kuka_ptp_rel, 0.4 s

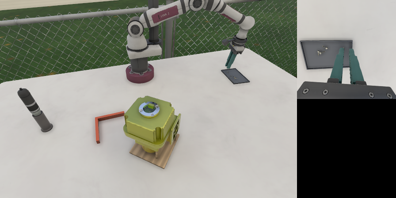R joints -76 64 54 -17 78 -31, 111 514 47, -10 -5 -99, -99 14 9, 12. Camera 866 -125 561, -74 15 -65, 22 97 -4

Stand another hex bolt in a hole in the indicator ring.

PTP_REL {A1 -1.10, A2 -2.33, A3 4.07, A4 -0.88, A5 -4.44, A6 35.46}
